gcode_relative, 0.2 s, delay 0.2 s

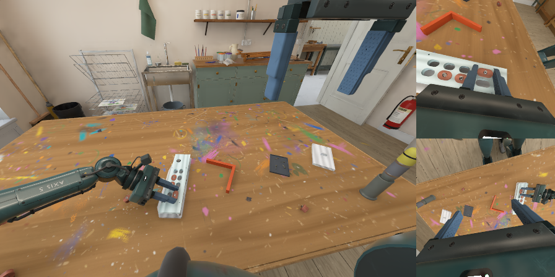R 291 -196 1184, 1 0 -100, 0 100 0, 110. L 412 48 807, -16 -80 -58, -98 19 0, 34. Base. Camera 115 -16 1248, 79 -15 -60, -18 -98 0

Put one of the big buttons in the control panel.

T2 G91 G1 X-0.6 Y0.0 Z0.5 A0.1 B-0.3 C0.0 S49.1
